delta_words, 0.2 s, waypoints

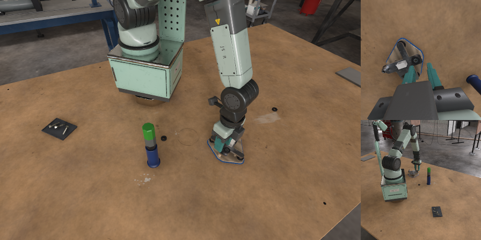R 160 524 360, 0 100 1, -75 1 -66, 33. Camera 605, 2 75 67, 100 -3 0

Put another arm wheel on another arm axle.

R left 42 up 4 away 12 cw 1
